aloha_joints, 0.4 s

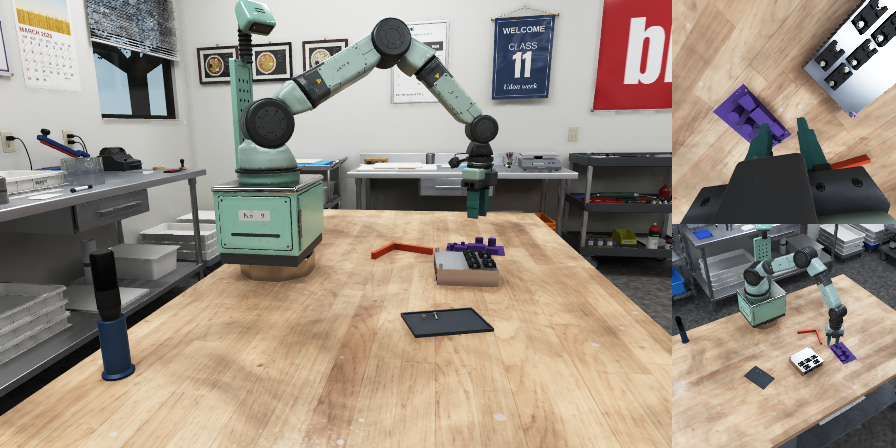R joints -31 54 -15 86 18 43 43, 516 173 131, 0 0 -100, -56 -83 0, 35. Camera 391 -1065 372, -21 95 -22, 98 21 -2
[-0.543, 0.934, -0.261, 1.505, 0.308, 0.745, 0.754, 0.37]

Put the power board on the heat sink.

[-0.559, 1.112, -0.165, 1.202, 0.196, 0.843, 0.530, 0.37]
